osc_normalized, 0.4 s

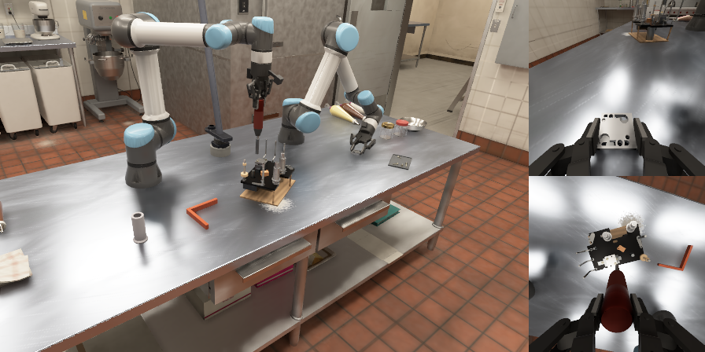R 362 -49 365, -1 -1 -100, 26 -97 0, 37. L 389 586 28, 30 -81 -50, -94 -34 0, 45. Camera 1461 -911 775, -68 56 -46, 62 79 4

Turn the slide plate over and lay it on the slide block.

[0.090, -0.445, 0.110, 0.000, 0.000, 0.000, 0.99, -0.007, -0.165, 0.204, 0.179, -0.020, -0.075, 0.17]
